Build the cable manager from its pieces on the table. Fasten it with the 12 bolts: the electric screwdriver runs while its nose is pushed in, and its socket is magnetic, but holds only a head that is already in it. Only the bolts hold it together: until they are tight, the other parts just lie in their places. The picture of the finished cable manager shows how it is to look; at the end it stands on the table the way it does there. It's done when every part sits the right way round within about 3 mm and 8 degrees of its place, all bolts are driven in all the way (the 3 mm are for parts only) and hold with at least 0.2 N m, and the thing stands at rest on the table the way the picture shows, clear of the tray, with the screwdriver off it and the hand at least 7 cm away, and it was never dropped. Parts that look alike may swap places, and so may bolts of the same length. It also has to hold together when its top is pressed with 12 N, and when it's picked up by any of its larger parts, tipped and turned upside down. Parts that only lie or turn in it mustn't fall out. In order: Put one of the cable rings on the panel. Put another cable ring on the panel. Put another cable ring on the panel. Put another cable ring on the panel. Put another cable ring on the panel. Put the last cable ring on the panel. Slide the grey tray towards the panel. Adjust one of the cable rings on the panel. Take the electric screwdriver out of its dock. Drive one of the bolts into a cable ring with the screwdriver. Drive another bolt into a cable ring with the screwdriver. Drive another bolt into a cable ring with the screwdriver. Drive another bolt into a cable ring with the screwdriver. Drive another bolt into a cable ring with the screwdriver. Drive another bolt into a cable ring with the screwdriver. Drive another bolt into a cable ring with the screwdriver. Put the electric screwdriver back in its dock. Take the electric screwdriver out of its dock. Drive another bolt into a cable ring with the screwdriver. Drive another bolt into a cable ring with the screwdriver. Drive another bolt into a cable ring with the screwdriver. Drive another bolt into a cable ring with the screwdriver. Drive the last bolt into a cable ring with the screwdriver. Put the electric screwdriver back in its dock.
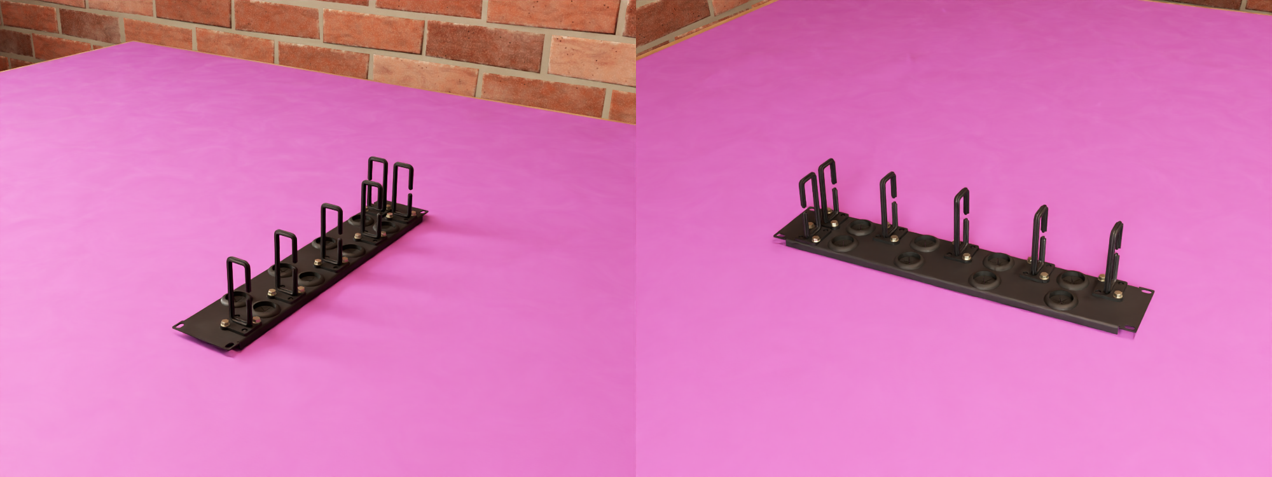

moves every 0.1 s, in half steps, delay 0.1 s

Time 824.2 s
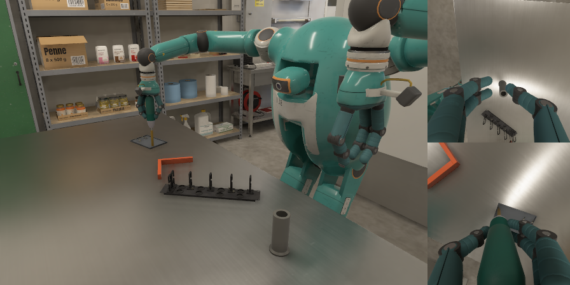C521 R433589562499600501405498532026t500478645i512522646m488520647e488520612 L559556372500600500415500448022t500520645i512481647m488482646e632507386

R502468509496500501500i500477491
R504466517491512502500
R505466525487526503500
R506470529480540504500
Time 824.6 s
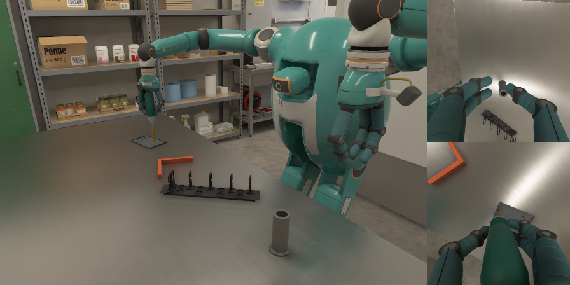C521 R434584564498600498405499531026t500478645i512522646m488520647e490517615 L559556372500600500415500448022t500520645i512481647m488482646e632507386

R504476530474550503500
R504484530470556501500
R504488527469560497500m500479491
R505490525469560494500
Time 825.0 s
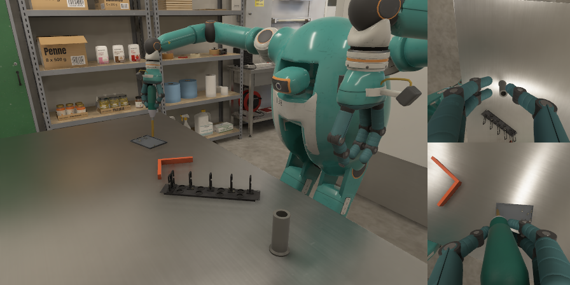C521 R435580569493598482421506561026t500478645i512522646m488520647e499509623 L559556372500600500415500448022t500520645i512481647m488482646e632507386

R505494522471558493500
R507496521473558489500
R507496518472558484500
R507496515470556483500
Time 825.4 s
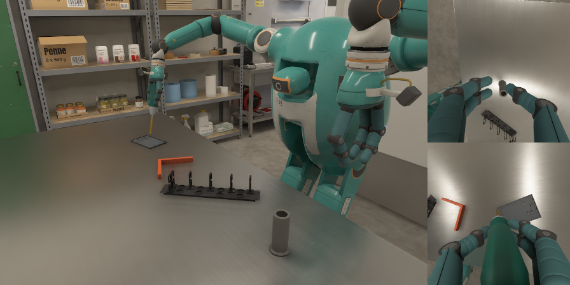C521 R435578574486592464461529588026t500478645i512522646m488521647e507500628 L559556372500600500415500448022t500520645i512481647m488482646e632507386

R508500516472556482500
R508502516472554479500t500526488
R510504515472552476500
R508504516473552473500
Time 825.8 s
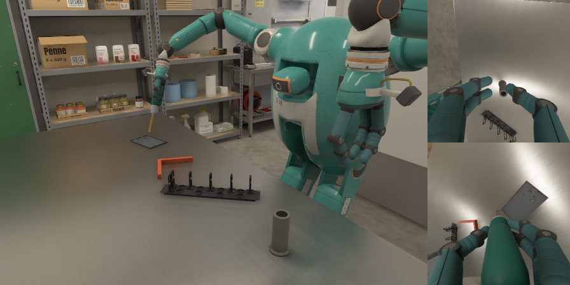C521 R437579577481585451504550586026t500478645i512522646m488521647e511495629 L559556372500600500415500448022t500520645i512481647m488482646e632507386

R507506515473552473500
R507508515471552472500
R509510514472552469500
R510510515472550466500
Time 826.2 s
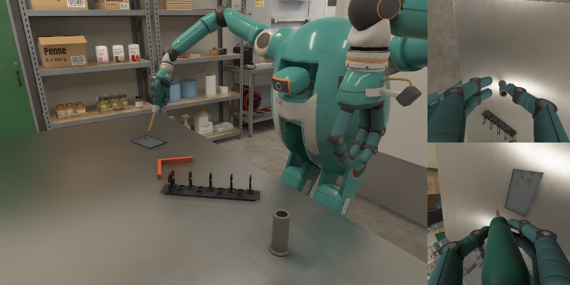C521 R438580580478578442546561564026t500478644i512522646m488521647e513494630 L559556372500600500415500448022t500520645i512481647m488482646e632507386

R510508515471548465500
R508508516469550463500
R507510515471548462500
R509514514471546459500
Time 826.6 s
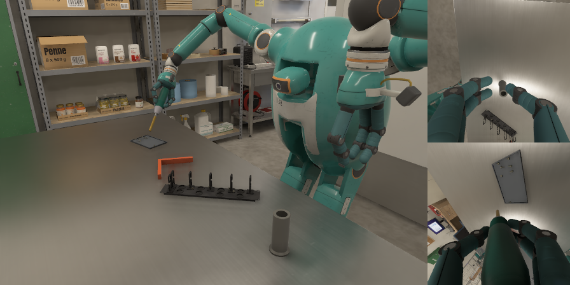C521 R440582583475572435576556533026t500478644i512522646m488521646e513494630 L559556372500600500415500448022t500520645i512481647m488482646e632507386

R509516514470546457500
R507516515471544459500
R508518516473542458500
R510518515470542455500
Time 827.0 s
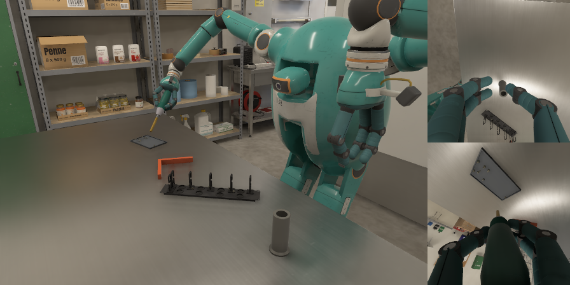C521 R441586586473565429595532493026t500478644i512522646m488520646e512497630 L559556372500600500415500448022t500520645i512481647m488482646e632507386

R507518515470542455500i500476491
R506518516472540453500
R507518518472538453500
R507518518472538453500
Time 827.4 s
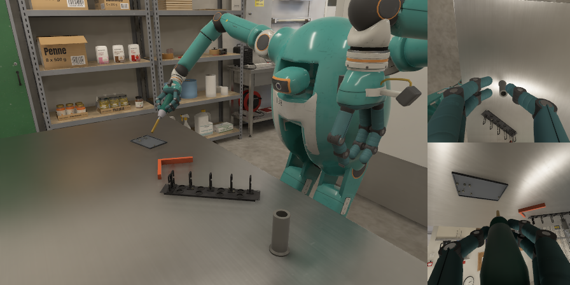C521 R443590590471558424590489458026t500478645i512522646m488520646e510502631 L559556372500600500415500448022t500520645i512481647m488482646e632507386

R504516517472536453500
R504518517471534452500
R501520520472534450500
R501520520471534449500
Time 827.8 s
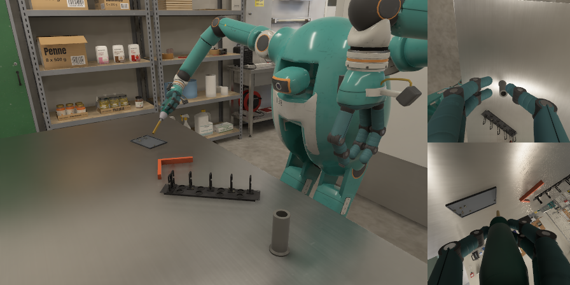C521 R444594593470552420569454444026t500478645i512522646m488520646e509506632 L559556372500600500415500448022t500520645i512481647m488482646e632507386

R505520522471534449500m500480492
R506522523472532448500
R505520522472530448500e489532496
R505522519472528450500
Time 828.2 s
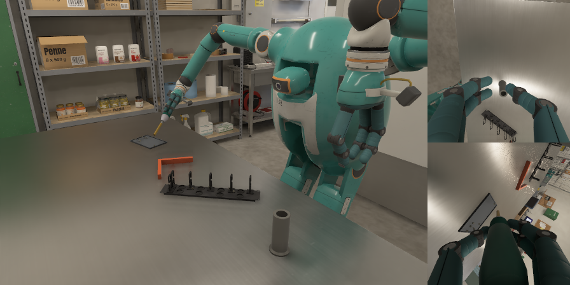C521 R444599598469546417525419446026t500478645i512522646m488520646e507515632 L559555372500600500415500448022t500520645i512481647m488482646e632508386

R504524515476526455500
R500516510480520467500
R505528506487512475500
R504524502493506485500
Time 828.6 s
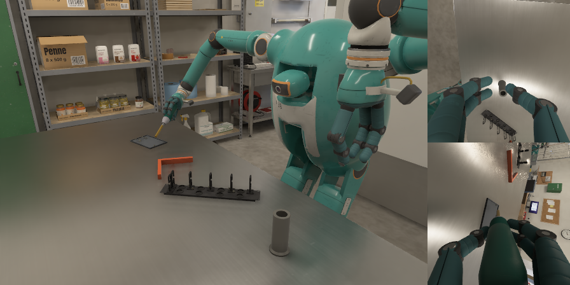C521 R445604601468541415491409459026t500478645i512522646m488520646e506522632 L559555372500600500415500448022t500520645i512481647m488482646e632508386

R500514497
R500506497500502500500e495504494
R502500499
hold
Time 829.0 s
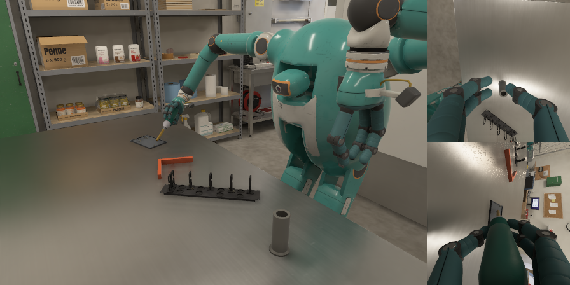C521 R445606601467540415486408462026t500478645i512521646m488520646e506523631 L559554372499600500415499448022t500520645i512481647m488482646e632506386

hold
hold
hold
hold
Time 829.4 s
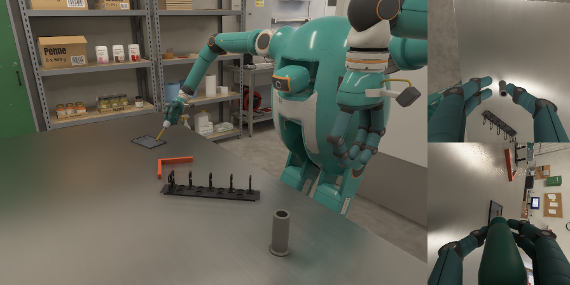C521 R445607601467541415486409462026t500478645i512521646m488520646e505524631 L559556372500600500415500448022t500520645i512481647m488482646e632507386

hold
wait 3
Ri500477490
hold
hold
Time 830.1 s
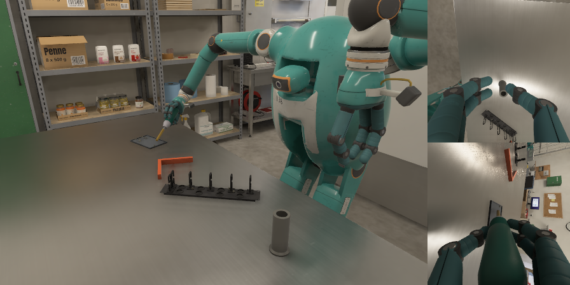C521 R445607601467541415486409461026t500478645i512521646m488520646e505524631 L559556372500600500415500448022t500520645i512481647m488482646e632507386

hold
hold
Ri500477491
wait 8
R499500493499498498500
R496502483
R497504474499496498500
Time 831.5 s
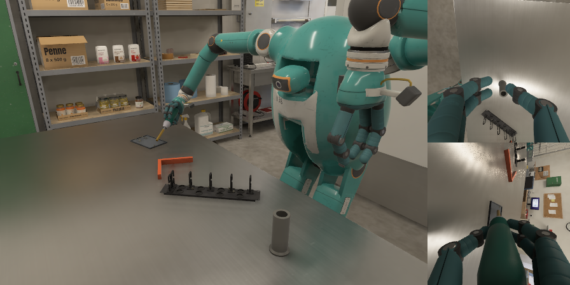C521 R445607600468541414486409462026t500478645i512521646m488520646e505524631 L559556372500600500415500448022t500520645i512481647m488482646e632507386

R497506471499496498500
R495508478
R494510487
R494510492
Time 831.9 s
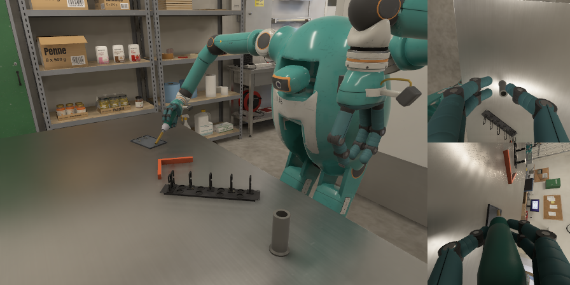C521 R444609595470540414486409462026t500478645i512521646m488520646e504525630 L559556372500600500415500448022t500520645i512481647m488482646e632507386

R492508491
R492502491m500481493
R494498489
R495498488
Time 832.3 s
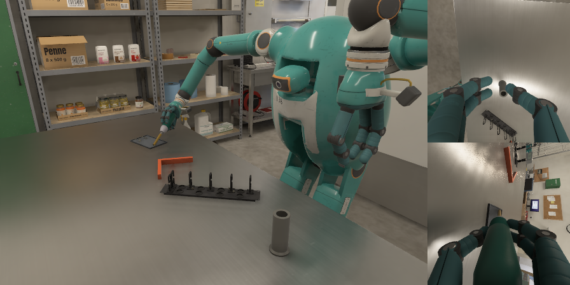C521 R443611593470540413486408463026t500477645i512521646m488519646e503528629 L559556372500600500415500448022t500520645i512481647m488482646e632507386

R497498487
R497498487
R498498488
R499500493
